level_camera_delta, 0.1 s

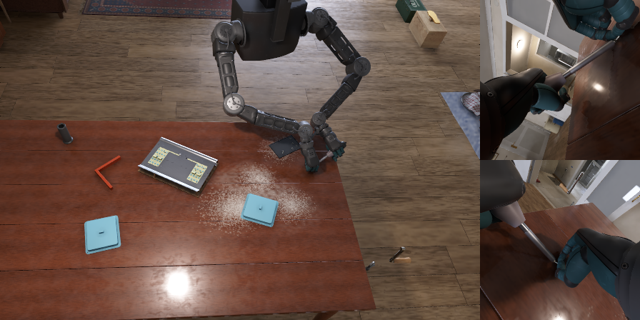R 463 1424 1019, 1 100 0, 43 -1 -90, 0, tips 17 41 106, 20 50 107, 6 45 62, -10 43 56. L 617 1396 1073, 58 74 -35, -11 50 86, 0, tips 36 -63 103, 20 -35 70, 5 -33 70, -9 -31 65. Base. Camera 1419, 6 80 59, 100 -8 0

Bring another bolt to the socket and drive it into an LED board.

R500503501500500500500t504521485i505482486m500500500r500500500 L498498500501500499500t499499499i501491486m500487489r499488487
